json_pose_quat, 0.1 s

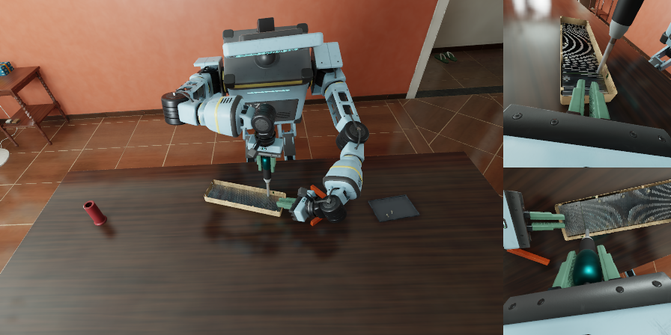R 500 -24 167, 2 0 -100, -27 -96 0, 34. L 562 23 41, -50 -77 -40, -84 54 0, 9. Base. Camera 1240 -22 887, -72 -5 -69, 0 100 -8
{"right": {"position": [0.500, -0.024, 0.167], "rotation": [0.001, 0.991, -0.135, 0.008], "gripper": 0.034}, "left": {"position": [0.562, 0.023, 0.041], "rotation": [0.481, 0.398, -0.736, 0.263], "gripper": 0.009}, "base": [0.000, 0.000, 0.000]}

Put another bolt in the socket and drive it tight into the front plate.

{"right": {"position": [0.501, -0.024, 0.162], "rotation": [0.000, 0.991, -0.135, 0.005], "gripper": 0.020}, "left": {"position": [0.561, 0.023, 0.036], "rotation": [0.479, 0.400, -0.737, 0.260], "gripper": 0.010}}
